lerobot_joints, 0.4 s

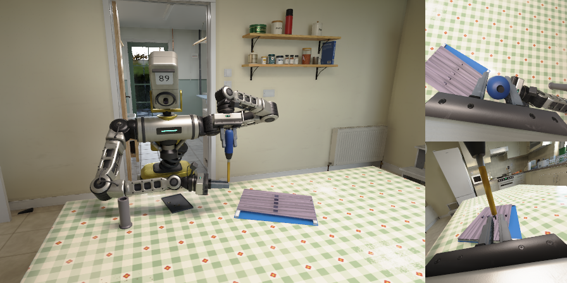R joints 49 17 -78 102 -155 10 26, 396 192 120, 26 96 -5, 97 -26 0, 12. L joints 117 58 -81 125 -86 93 61, 407 200 293, 50 -5 -87, -11 -99 0, 34. Torso joints 304. Base. Camera 1322 -116 554, -93 25 -25, 26 96 0
{"right_j1.pos": 49.1, "right_j2.pos": 16.6, "right_j3.pos": -77.7, "right_j4.pos": 102.4, "right_j5.pos": -154.6, "right_j6.pos": 10.0, "right_j7.pos": 25.9, "right_grip.pos": 11, "left_j1.pos": 117.2, "left_j2.pos": 58.2, "left_j3.pos": -81.3, "left_j4.pos": 124.6, "left_j5.pos": -86.4, "left_j6.pos": 93.3, "left_j7.pos": 60.9, "left_grip.pos": 30, "t1.pos": 304.1, "forward.pos": 0.0, "left.pos": 0.0, "turn_left.pos": 0.0}

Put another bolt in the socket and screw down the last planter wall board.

{"right_j1.pos": 47.9, "right_j2.pos": 19.0, "right_j3.pos": -76.4, "right_j4.pos": 105.2, "right_j5.pos": -148.5, "right_j6.pos": 11.6, "right_j7.pos": 19.1, "right_grip.pos": 11, "left_j1.pos": 118.3, "left_j2.pos": 58.4, "left_j3.pos": -80.4, "left_j4.pos": 122.9, "left_j5.pos": -85.1, "left_j6.pos": 94.5, "left_j7.pos": 59.3, "left_grip.pos": 0, "t1.pos": 305.5, "forward.pos": 0.0, "left.pos": 0.0, "turn_left.pos": 0.0}
